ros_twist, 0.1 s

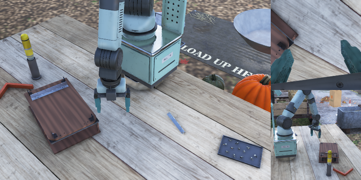R 339 145 137, -1 -1 -100, -68 73 0, 94. Camera 835 708 871, -56 -51 -66, -67 75 -1

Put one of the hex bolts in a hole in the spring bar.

twist: {linear: {x: -0.089, y: 0.206, z: -0.009}, angular: {x: -0.04, y: 0.03, z: 0.60}}
gripper: {position: 0.094}
